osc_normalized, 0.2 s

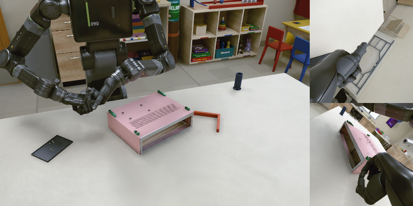R 288 -138 88, 10 33 -94, 22 91 35, 0, tips 18 39 106, 19 51 108, 6 43 69, -10 41 61, -22 40 55. L 486 -167 307, 6 -96 28, -45 23 87, 0, tips 66 -95 80, 21 -42 77, 5 -34 70, -11 -32 68, -29 -46 76. Base. Camera 1390 -193 792, -81 27 -52, 32 95 0

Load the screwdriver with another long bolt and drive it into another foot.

[-0.042, -0.078, 0.235, 0.015, -0.025, 0.102, 1.00, 0.000, 0.000, 0.000, 0.000, 0.000, 0.000, 0.000, 0.000, -0.011, 0.000, 0.005, -0.010, 0.003, 0.003, -0.006, 0.000, 0.000, 0.000, 0.000, 0.000, 0.000, 1.00, 0.000, 0.000, 0.000, 0.000, 0.000, 0.000, 0.000, 0.000, 0.000, 0.000, 0.000, 0.000, 0.000, 0.000, 0.000, 0.000, 0.000, 0.000]
